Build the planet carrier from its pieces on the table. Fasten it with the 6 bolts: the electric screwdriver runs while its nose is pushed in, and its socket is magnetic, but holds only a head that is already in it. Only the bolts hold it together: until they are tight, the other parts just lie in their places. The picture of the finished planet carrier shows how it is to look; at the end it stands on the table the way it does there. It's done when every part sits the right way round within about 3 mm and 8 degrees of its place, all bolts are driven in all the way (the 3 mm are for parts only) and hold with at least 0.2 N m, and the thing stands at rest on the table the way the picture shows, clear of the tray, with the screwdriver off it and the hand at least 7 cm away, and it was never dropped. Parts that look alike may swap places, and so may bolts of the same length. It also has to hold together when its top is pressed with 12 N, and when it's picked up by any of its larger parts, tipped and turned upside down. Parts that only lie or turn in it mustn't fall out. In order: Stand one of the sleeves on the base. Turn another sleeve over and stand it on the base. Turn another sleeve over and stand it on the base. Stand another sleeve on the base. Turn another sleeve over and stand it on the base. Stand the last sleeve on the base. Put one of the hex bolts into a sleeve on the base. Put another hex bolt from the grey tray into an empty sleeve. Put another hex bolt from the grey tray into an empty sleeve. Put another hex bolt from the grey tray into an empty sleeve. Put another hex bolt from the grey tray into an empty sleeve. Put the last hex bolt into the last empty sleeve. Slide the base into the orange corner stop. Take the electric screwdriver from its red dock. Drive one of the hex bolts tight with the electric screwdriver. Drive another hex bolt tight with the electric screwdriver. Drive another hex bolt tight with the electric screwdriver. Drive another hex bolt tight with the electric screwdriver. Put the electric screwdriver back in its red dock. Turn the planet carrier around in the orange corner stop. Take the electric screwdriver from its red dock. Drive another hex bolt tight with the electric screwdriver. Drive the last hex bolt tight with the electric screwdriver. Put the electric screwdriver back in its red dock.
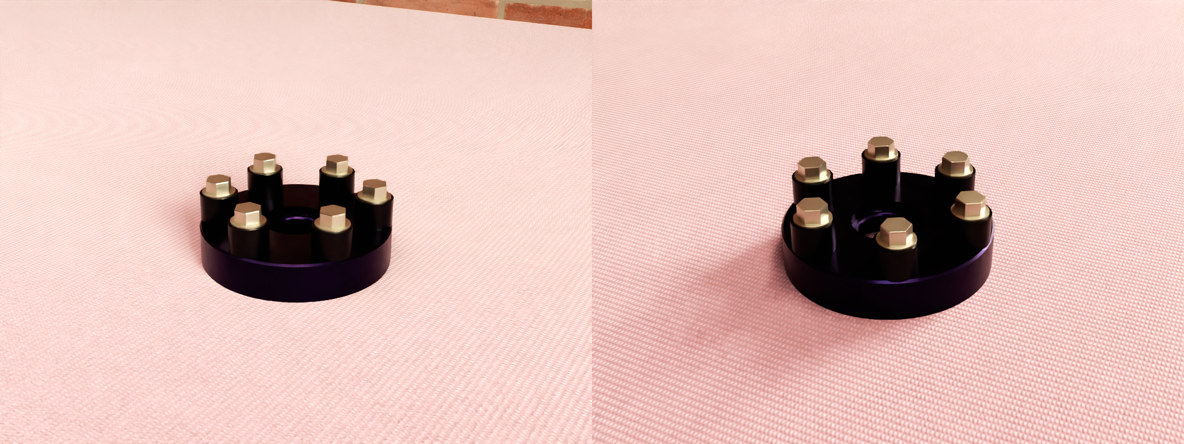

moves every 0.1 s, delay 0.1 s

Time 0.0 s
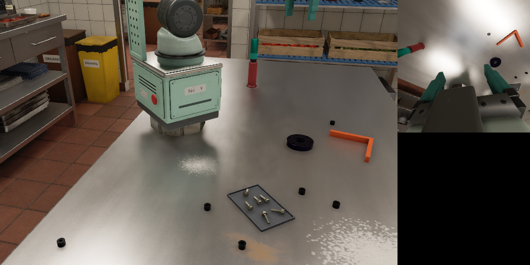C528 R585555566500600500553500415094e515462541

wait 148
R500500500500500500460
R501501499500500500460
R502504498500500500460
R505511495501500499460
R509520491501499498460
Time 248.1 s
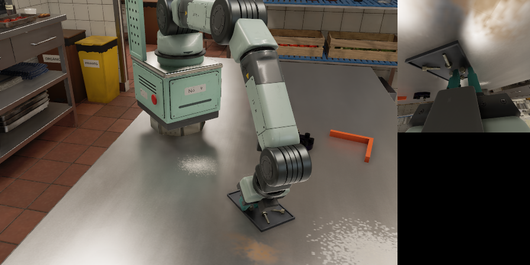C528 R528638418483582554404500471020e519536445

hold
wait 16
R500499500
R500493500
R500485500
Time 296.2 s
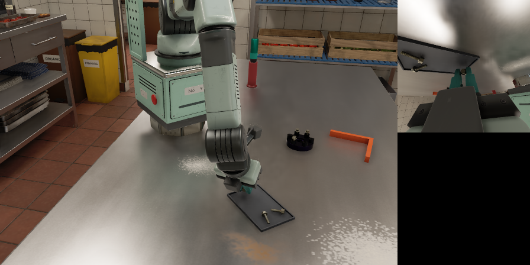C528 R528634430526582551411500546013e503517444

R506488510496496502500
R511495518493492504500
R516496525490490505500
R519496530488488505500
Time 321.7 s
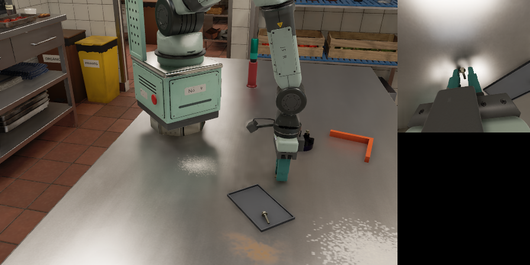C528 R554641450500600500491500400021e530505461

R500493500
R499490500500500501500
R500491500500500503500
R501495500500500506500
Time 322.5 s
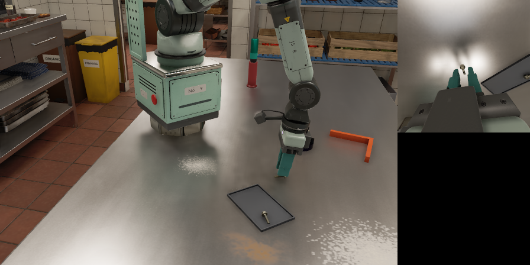C528 R555637450485599501491500400021e531505462

R500498500501500520500
R500499500501500520500
R501499500502500518500
R501499500502500515500
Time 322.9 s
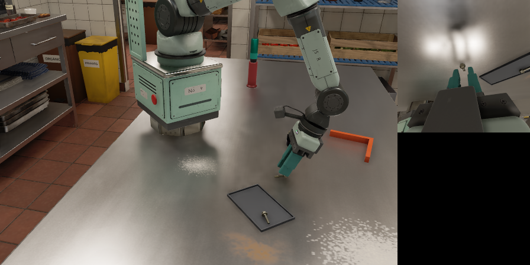C528 R555636450457590503491500400021e541514465

R500499500501500510500
R500500500500500506500
hold
hold
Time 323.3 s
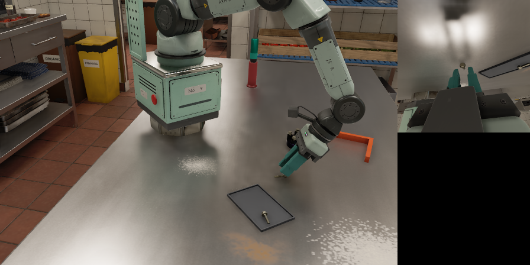C528 R555636450444582505491500400021e546521467

hold
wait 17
R499502500500499500500
R499504501500497500500
R499506501500496500500
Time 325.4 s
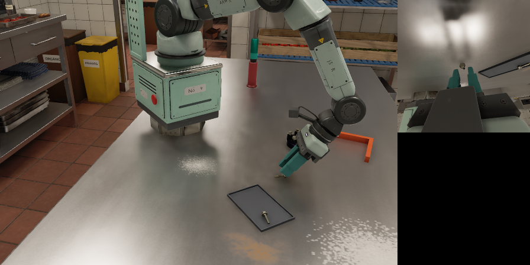C528 R555636450443582505492500400021e546521467

R500506501
R500506500
R500506500
R500505500
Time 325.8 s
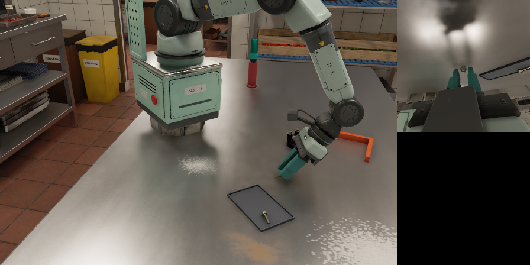C528 R555639450443582503495500400021e547523467

R500503500
R500502500
R500503500
R500500500
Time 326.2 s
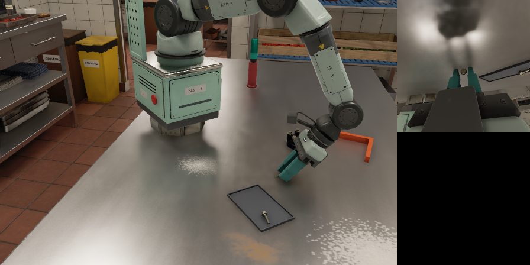C528 R555640450443582503495500400021e547524467

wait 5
R500500500500500500479
hold
hold
hold
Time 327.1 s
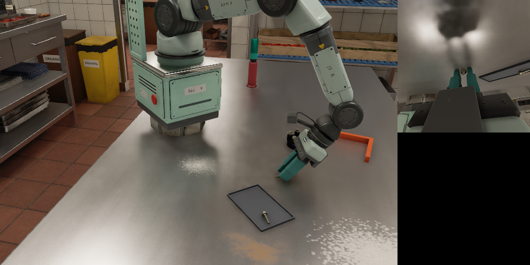C528 R555640450443582503495500400014e547524467

hold
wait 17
R500495500
R500488500
R500477500
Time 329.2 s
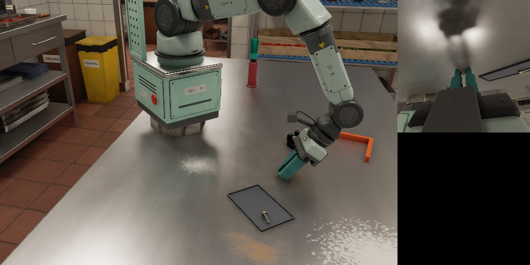C528 R555638450443582502495500400013e547522467

R500470501
R503475504500499498500
R506487508500497495500
R510494513500495490500
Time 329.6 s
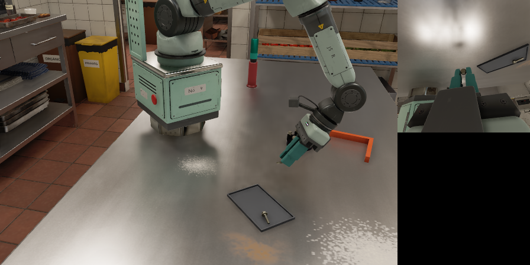C528 R556628452446584501497500400013e545512470

R515496519500494486500
R517495523501493484500
R519495525501492483500
R519494525501492482500e488477507
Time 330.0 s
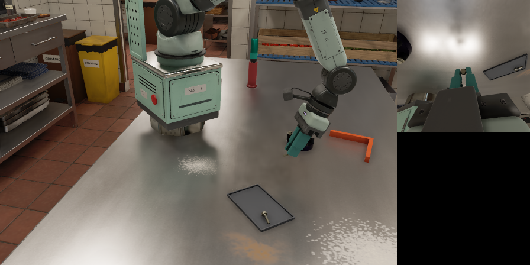C528 R562627460463593498506500400013e542504473

R520494526502491482500
R519495525503491482500
R518495525504492483500
R519495526504492483500
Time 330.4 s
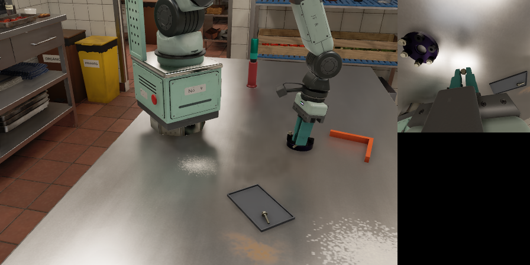C528 R571624472491600498520500402013e537494476

R519495525504492483500
R519495526505491483500
R519495525506491483500
R519494525506492483500
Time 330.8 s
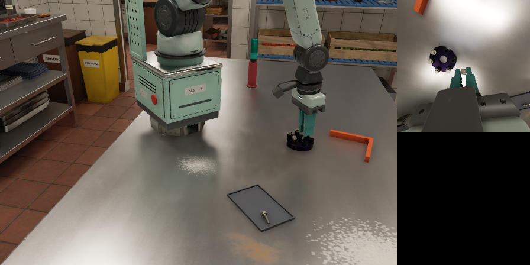C528 R579622483516599505532500405013e535491478

R519495525506492483500
R517499523506492485500
R514505519506494487500
R509512512504496492500
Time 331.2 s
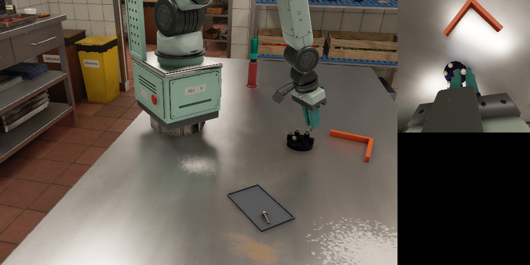C528 R586622492535592516542500409013e535492476

R505519507502497495500
R503517503501499498500
R501511501
R500505500
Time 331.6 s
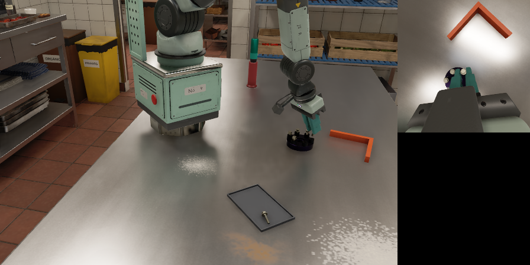C528 R588628494539590519544500410013e539497476

hold
hold
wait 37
R500501500
R500503500
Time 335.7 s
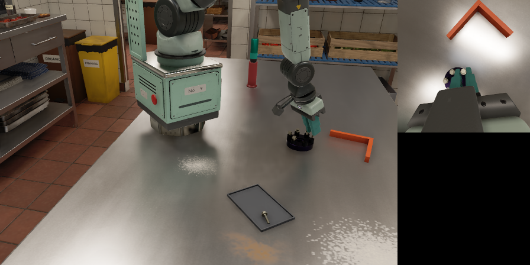C528 R588628494539590519544500410013e540498476

R499504501
R499504501
R500503501500500499500
R501502500501500498500
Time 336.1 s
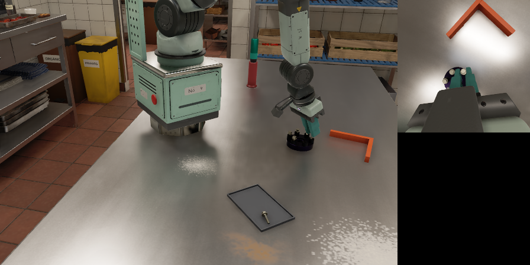C528 R587630494539590519544500410013e541499476

R501501499502500496500
R500501499504500492500
R498501500506500488500
R497501500507500486500
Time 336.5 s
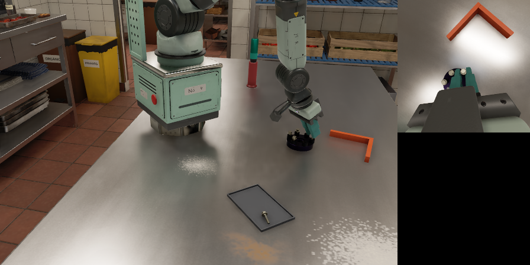C528 R588630494546586522544500410013e540501473

R498501499507500486500
R498502499506500487500
R497502499505500489500
R498502499503500494500
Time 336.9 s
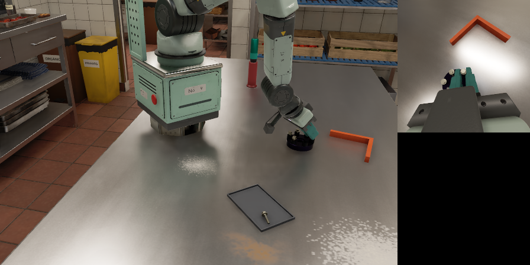C528 R587631494562573530544500410013e535509463

hold
hold
R500501500
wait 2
Re503499503
